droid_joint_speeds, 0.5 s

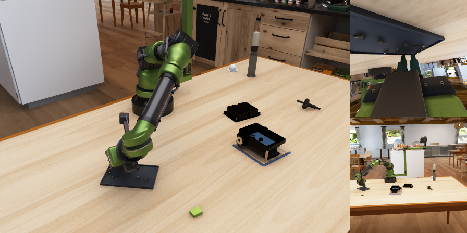R joints 16 65 -43 75 -23 106 -79, 245 -311 28, -70 13 -71, -19 -98 0, 13. Camera 875 -647 553, -66 58 -48, 66 75 0

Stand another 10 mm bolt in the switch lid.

[0.00, 0.02, 0.01, 0.00, 0.02, -0.04, 0.02, 0.86]
